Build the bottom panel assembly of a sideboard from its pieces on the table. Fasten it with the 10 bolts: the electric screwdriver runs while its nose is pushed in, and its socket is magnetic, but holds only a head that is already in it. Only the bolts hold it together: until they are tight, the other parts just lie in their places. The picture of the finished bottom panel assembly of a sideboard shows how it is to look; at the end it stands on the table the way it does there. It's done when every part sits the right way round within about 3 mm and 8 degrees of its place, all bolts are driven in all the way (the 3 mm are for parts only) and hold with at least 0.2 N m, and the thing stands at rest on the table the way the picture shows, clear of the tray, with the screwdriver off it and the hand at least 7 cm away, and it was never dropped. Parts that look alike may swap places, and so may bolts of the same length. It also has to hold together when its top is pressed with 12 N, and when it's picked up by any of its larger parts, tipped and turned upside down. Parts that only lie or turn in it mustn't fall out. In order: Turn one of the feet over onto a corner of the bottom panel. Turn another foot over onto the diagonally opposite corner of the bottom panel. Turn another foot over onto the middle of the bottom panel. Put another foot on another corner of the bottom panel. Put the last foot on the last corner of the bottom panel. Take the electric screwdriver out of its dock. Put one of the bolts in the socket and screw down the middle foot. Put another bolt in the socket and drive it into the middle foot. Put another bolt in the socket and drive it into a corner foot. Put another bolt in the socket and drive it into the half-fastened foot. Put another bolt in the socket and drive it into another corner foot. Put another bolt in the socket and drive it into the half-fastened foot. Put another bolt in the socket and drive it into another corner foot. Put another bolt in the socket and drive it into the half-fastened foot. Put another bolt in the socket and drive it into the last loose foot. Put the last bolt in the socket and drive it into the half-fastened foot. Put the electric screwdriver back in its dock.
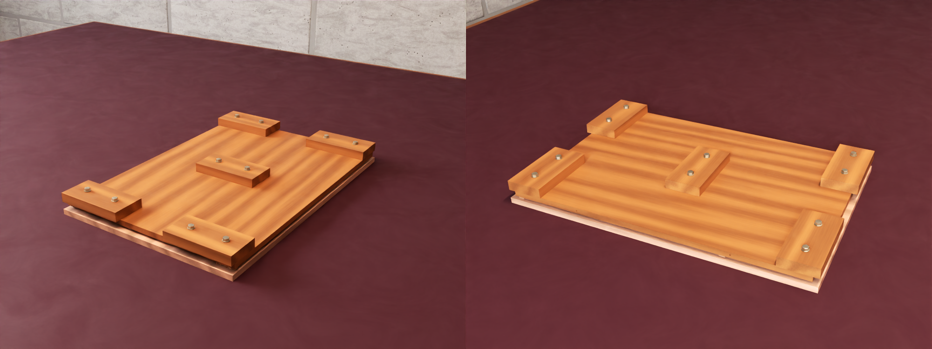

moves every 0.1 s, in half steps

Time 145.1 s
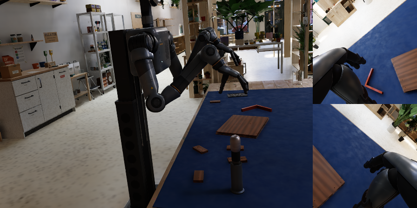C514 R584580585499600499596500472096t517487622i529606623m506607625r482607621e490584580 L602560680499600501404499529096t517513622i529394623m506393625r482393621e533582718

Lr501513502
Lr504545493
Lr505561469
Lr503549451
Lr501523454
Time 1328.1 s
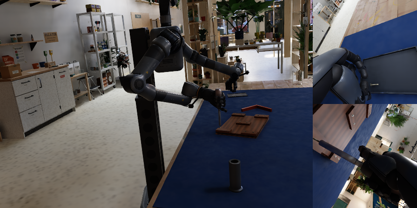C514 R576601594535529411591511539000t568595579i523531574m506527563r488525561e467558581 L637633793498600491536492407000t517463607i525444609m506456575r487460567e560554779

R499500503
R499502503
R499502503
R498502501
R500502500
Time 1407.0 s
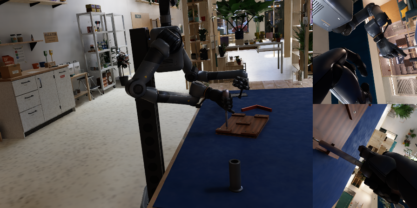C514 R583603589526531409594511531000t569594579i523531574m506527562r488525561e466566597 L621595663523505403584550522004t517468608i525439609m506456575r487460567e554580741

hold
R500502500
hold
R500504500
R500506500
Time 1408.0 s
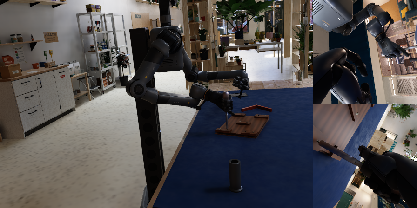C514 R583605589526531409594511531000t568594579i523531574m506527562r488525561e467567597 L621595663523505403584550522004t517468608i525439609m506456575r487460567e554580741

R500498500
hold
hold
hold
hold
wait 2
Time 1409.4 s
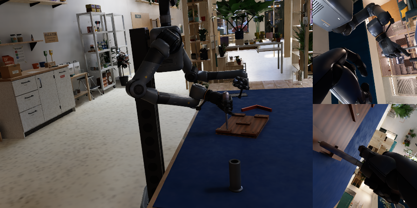C514 R583606589526531409594511531000t568594579i523531574m506527562r488525561e467567597 L621595663523505403584550522004t517468608i525439609m506456575r487460567e554580741

hold
hold
hold
hold
hold
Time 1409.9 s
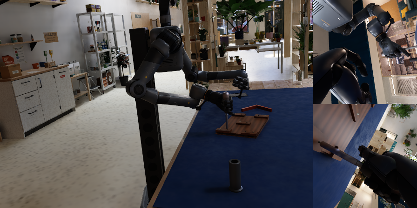C514 R583606589526531409594511531000t568594579i523531574m506527562r488525561e467567597 L621595663523505403584550522004t517468608i525439609m506456575r487460567e554580741

hold
Re497500510
hold
R498508501
hold
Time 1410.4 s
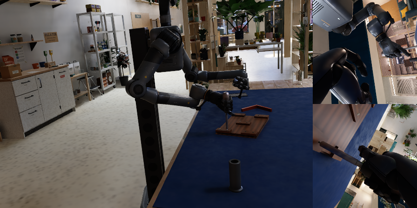C514 R583606589526531409594511531000t568594579i523531574m506527562r488525561e467567598 L621595663523505403584550522004t517468608i525439609m506456575r487460567e554580741

hold
R500510500
hold
hold
hold
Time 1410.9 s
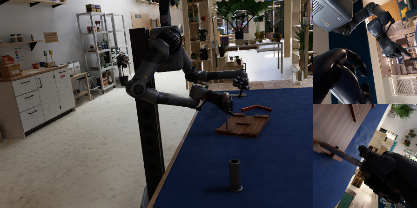C514 R583607589526531409594511531000t568594579i523531574m506527562r488525561e467567598 L621595663523505403584550522004t517468608i525439609m506456575r487460567e554580741

R498508501
hold
hold
hold
hold
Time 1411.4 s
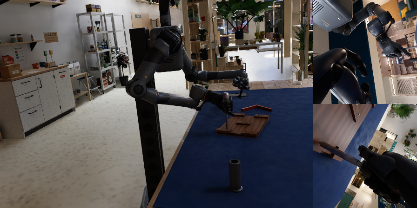C514 R583607589526531409594511531000t568594579i523531574m506527562r488525561e467567598 L621595663523505403584550522004t517468608i525439609m506456575r487460567e554580741

R498510501
hold
hold
hold
hold
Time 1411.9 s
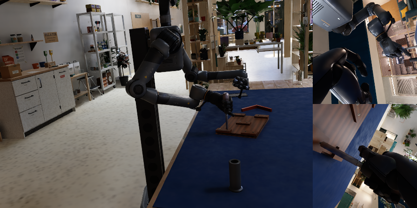C514 R583607589526531409594511531000t568594579i523531574m506527562r488525561e467567598 L621595663523505403584550522004t517468608i525439609m506456575r487460567e554580741

hold
hold
hold
hold
R500508500
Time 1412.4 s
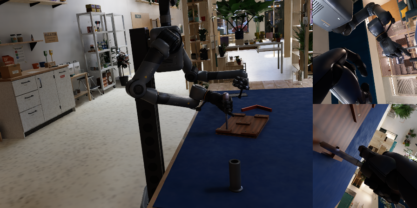C514 R583607589526531409594511531000t568594579i523531574m506527562r488525561e467567598 L621595663523505403584550522004t517468608i525439609m506456575r487460567e554580741

hold
hold
hold
R498508501
hold
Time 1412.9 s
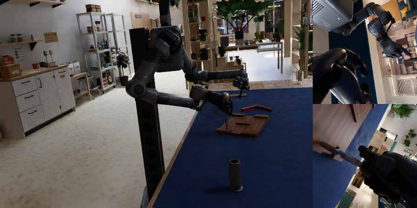C514 R583607589526531409594511531000t568594579i523531574m506527562r488525561e467567598 L621595663523505403584550522004t517468608i525439609m506456575r487460567e554580741

hold
hold
R500508500
hold
hold
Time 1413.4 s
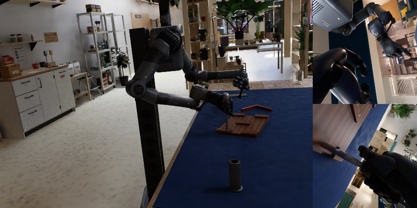C514 R583607589526531409594511531000t568594579i523531574m506527562r488525561e467567598 L621595663523505403584550522004t517468608i525439609m506456575r487460567e554580741

R498508501
hold
hold
hold
hold
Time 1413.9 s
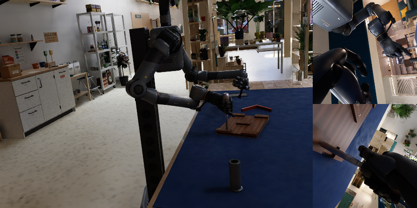C514 R583608589526531409594511531000t568594579i523531574m506527562r488525561e467567598 L621595663523505403584550522004t517468608i525439609m506456575r487460567e554580741

R500508500
hold
hold
R498508501
hold
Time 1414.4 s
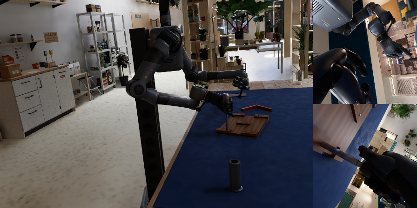C514 R583608589526531409594511531000t568594579i523531574m506527562r488525561e467567598 L621595663523505403584550522004t517468608i525439609m506456575r487460567e554580741

hold
hold
hold
R500508500
hold
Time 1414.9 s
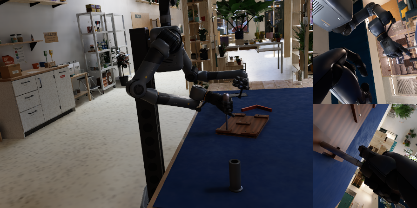C514 R583608589526531409594511531000t568594579i523531574m506527562r488525561e467567598 L621595663523505403584550522004t517468608i525439609m506456575r487460567e554580741

hold
R498508501
hold
hold
R500508500
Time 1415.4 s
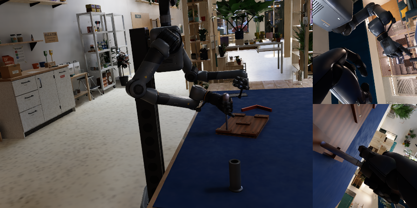C514 R583608589527531409594511532000t568594579i523531574m506527562r488525561e467567597 L621595663523505403584550522004t517468608i525439609m506456575r487460567e554580741

hold
hold
hold
hold
hold
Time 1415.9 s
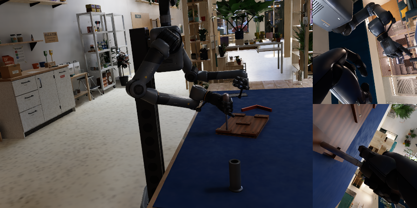C514 R583608589527531409594511531000t569594579i523531574m506527562r488525561e467567598 L621595663523505403584550522004t517468608i525439609m506456575r487460567e554580741

hold
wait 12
R499504503
R499502503
R501502504496500501500
R505500509494500507500
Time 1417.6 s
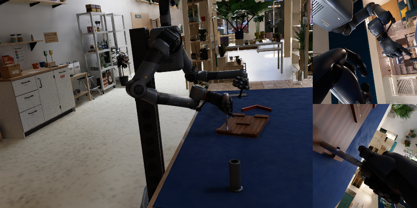C514 R583608589526531409594512531000t569594579i523531574m506527562r488525561e467567598 L621595663523505403584550522004t517468608i525439609m506456575r487460567e554580741

R511498513489500511500
R517498517485500516500
R519500521482500520500
R522502524480500520500
R522504524481500522500
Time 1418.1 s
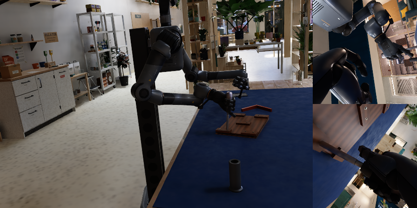C514 R587606593523521405591530528000t569594579i523531574m506527562r488525561e473574604 L621595663523505403584550522004t517468608i525439609m506456575r487460567e554580741

R523506521481500522500
R522506517484500519500
R516504515487500516500
R512500510491500510500
R507496506495500504500
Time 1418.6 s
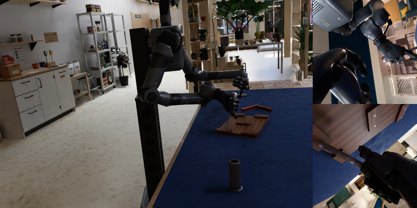C514 R592607598520510403585548523000t569594579i523531574m506527562r488525561e482580610 L621595663523505403584550522004t517468608i525439609m506456575r487460567e554580741

R503492503498500501500
R501490502
R500488500
R498492501
hold
